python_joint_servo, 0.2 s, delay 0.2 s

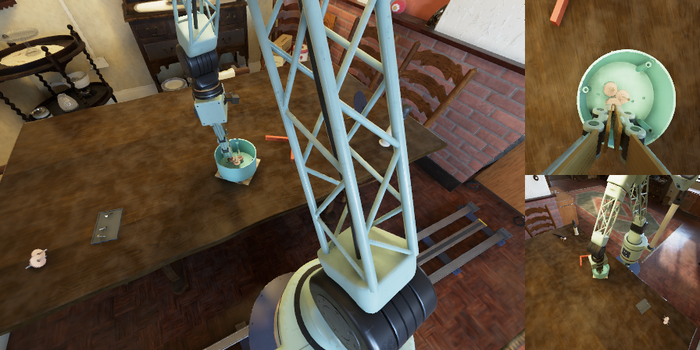R joints -9 31 120 -5 35 -59, 628 71 79, -11 -7 -99, -95 31 9, 3. Torso joints 7. Base. Camera 49 180 670, 56 -25 -79, -41 -91 0
arm.servo_j([-0.151, 0.549, 2.094, -0.095, 0.617, -1.024])
arm.gripper.move(0.003)
torso.move(0.007)
base.move(0.000, 0.000, 0.000)

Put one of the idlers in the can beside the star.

arm.servo_j([-0.136, 0.524, 2.143, -0.062, 0.537, -1.187])
arm.gripper.move(0.000)
